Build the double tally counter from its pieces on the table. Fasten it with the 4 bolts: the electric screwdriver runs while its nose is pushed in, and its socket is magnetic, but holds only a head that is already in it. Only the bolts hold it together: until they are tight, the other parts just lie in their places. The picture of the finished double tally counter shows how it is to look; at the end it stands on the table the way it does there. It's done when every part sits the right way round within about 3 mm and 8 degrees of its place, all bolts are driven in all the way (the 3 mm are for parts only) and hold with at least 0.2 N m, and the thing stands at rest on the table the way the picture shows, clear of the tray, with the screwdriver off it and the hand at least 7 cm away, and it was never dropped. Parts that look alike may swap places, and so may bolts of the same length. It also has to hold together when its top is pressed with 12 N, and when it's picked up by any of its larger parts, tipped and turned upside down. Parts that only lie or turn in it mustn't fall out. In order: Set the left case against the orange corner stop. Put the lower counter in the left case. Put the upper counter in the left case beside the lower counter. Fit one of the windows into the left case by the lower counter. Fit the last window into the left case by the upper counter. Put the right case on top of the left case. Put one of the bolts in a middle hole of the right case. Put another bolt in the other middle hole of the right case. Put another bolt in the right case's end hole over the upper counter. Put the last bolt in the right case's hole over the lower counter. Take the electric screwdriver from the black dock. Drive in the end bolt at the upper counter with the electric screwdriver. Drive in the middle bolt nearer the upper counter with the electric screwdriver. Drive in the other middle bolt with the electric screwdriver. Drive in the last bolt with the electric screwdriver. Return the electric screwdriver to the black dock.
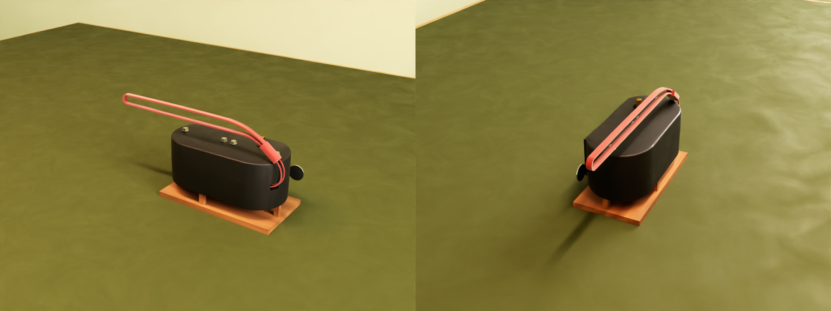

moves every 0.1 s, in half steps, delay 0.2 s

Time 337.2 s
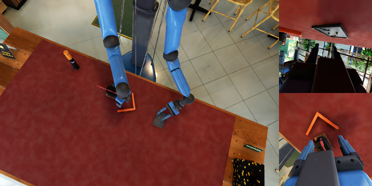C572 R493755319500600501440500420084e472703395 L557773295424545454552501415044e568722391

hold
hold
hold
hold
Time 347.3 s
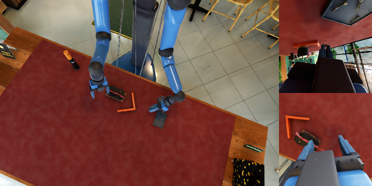C572 R454741324497595468408484463084e457718416 L538771307426561472506465407006e561724400

R426472511482528497500 L465492521485526483500
R424474509480528499500 L465492521485526481500
R424474509482530499500 L465490523485526481500
R422470511482530497500 L465490523483526483500
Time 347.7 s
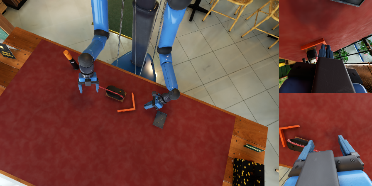C572 R438735327491589456402484487084e453720423 L530769312430568479483455412006e559725404

R422468513480530497500 L465490521483524483500
R424468513482530499500 L465490521485524481500
R422468513482530499500 L465490521485526481500
R422468513480528497500 L465490519485526483500
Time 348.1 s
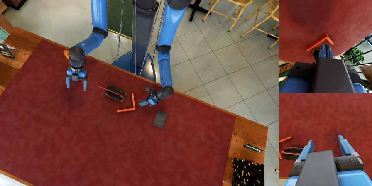C572 R421729329482582446402486512084e450721427 L522767317437576482460449424006e557725407

R422470513482528497500 L465488519485526483500
R423472515482530497500 L465488519485524483500
R423472515482530499500 L465490519485524481500
R429474515484526499500 L467490519485526481500
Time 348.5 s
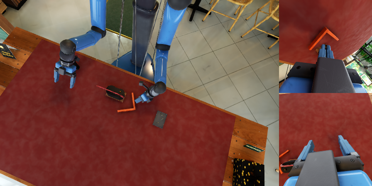C572 R403722332471575441407492535084e447721429 L514765321445582485439449440006e557725409

R448480510488518498500 L467490519485526483500
R468486505492512500500 L467490519485526483500
R484492503496506500500 L467488519485526481500
L465490521485524481500
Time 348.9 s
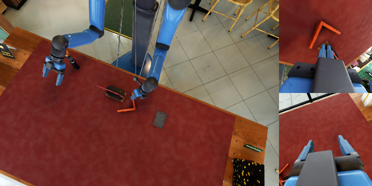C572 R388717335461568438415499553084e444721429 L506763326455588485422453460006e556725410

L465490519485524483500
L465488519485526483500
L465488517485526483500
L467488517485526483500
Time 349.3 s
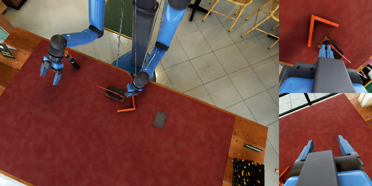C572 R386716335459567438416500555084e443721429 L499761330465592482409462481006e555725410

L467488519485524481500
L467486519485524481500
L465486519485526483500
L465488519485526483500
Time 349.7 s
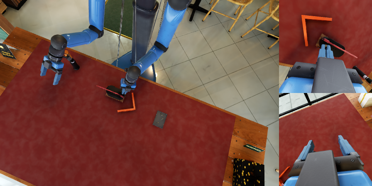C572 R386716335459567438416500555084e443721429 L491758334475594477403475503006e553725409

L465490519485524481500
L467492519485524483500
L473500515489520486500
L482510511492514490500
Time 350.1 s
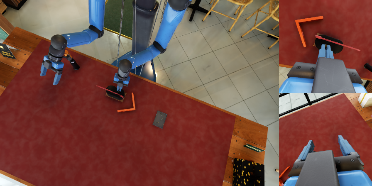C572 R386716336459567438416500555084e443721429 L483755338483594470403491524006e550725407

L492514504496508494500
L498514500
hold
L500502500
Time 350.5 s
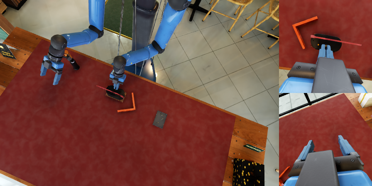C572 R386716336459567438416500555084e443721429 L479757341487593465407501536006e549725407

hold
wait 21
L500502500
L500506498
L498514496
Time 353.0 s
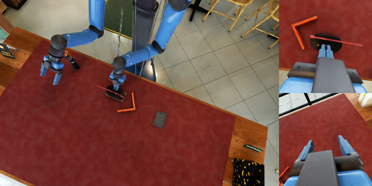C572 R386716335459567438416500555084e443721429 L479758341487593465407500536006e549725407

L498520494498498500500
L498520496
L500516498
L500512500
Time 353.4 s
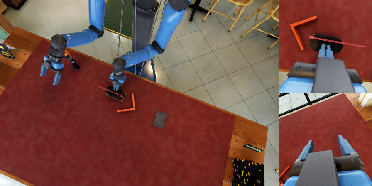C572 R386716335459567438416500555084e443721429 L479761340488593465406501535006e549725407

L500510500
L500506502
L500504502
L500504500
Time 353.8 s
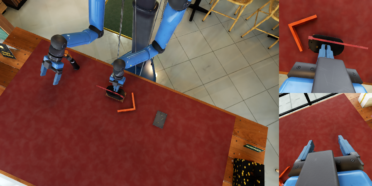C572 R386716335459567438416500555084e443721429 L479764339488593465406501535006e549725407

hold
L500506500
hold
hold
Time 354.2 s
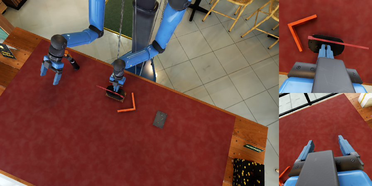C572 R387716336459567438416500555084e443721429 L479765340487592464406501535006e549725407

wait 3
L502504500
L504502498
L504502500
hold
L500502502
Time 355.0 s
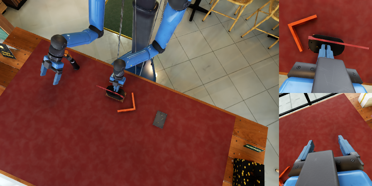C572 R386716336459567438416500555084e443721429 L479765339487593464406500535006e549725408

hold
L498500502
L498498502
L498498500
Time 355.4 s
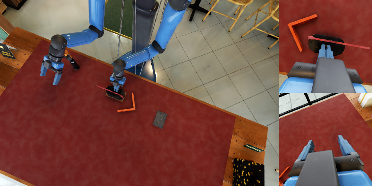C572 R386716335459567438416500555084e443721429 L479765340488593465406501535006e549725408

L498498498
hold
L500500498
hold
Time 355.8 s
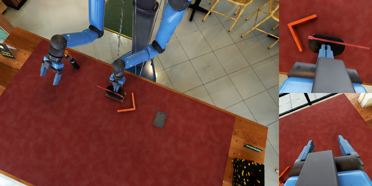C572 R387716335459567438416500555084e443721429 L479765340488593465406501535006e549725407

L502500498
hold
L502500500
hold
L500500502
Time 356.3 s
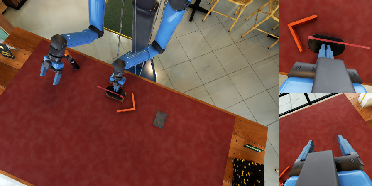C572 R386716336459567438416500555084e443721429 L479765339487593465406501535006e549725407

L500502502
L500504502
hold
hold
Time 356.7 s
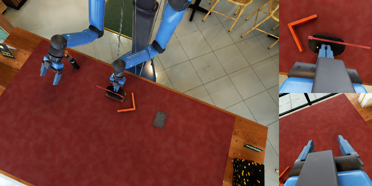C572 R386716335459567438416500555084e443721429 L479765340488593464406501535006e549725408

L500500500
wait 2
L500500500
L500502500
L500504500
L500506500
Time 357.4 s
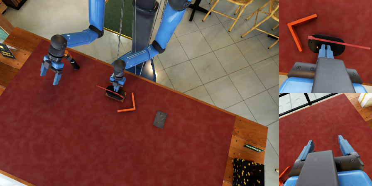C572 R386716335459567438416500555084e443721429 L479766340488593465406501535006e549725408

L500506500
L500504500
L500502502
hold
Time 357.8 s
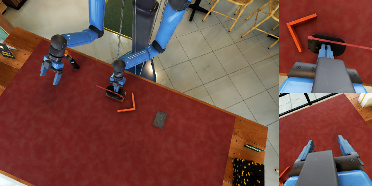C572 R387716336459567438416500555084e443721429 L479767340488593465406501535006e550725408

L500500500500500500514
L500500500500500500505
hold
hold
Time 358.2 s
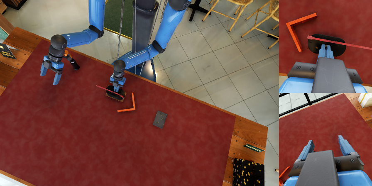C572 R386716335459567438416500555084e443721429 L479767340488593465406501535006e550725408

hold
hold
hold
hold
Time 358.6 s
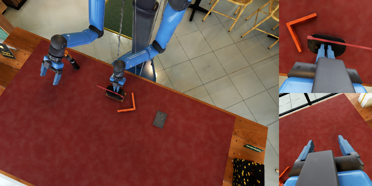C572 R386716335459567438416500555084e443721429 L479767340488593465406501535011e550725408

hold
hold
hold
hold
